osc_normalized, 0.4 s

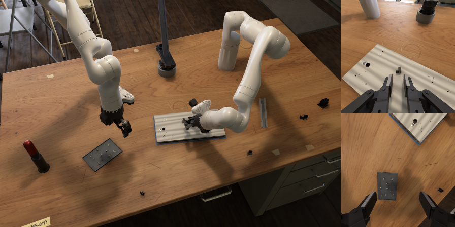R 430 -340 171, 0 0 -100, 87 50 0, 85. L 411 -25 73, -66 -24 -71, -33 94 -1, 24. Camera 1155 -357 1109, -60 20 -77, 31 95 0

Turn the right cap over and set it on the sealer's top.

[0.000, 0.000, 0.000, 0.000, 0.000, 0.000, -1.00, -0.088, -0.030, 0.046, 0.158, -0.412, 0.000, 0.44]
